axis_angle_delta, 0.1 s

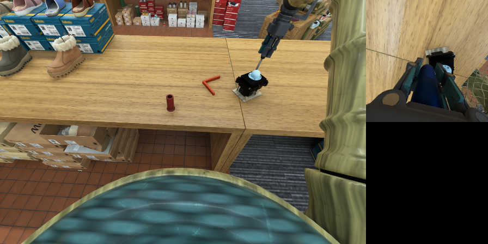R 940 -401 215, -11 14 -98, -99 -6 10, 31. Base. Camera 123 3 656, 59 3 -81, 6 -100 0

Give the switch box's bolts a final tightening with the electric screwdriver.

position: -0.1 0.0 -0.3; rotation: 0.98 -0.05 -0.19 0.2; gripper: 0.0
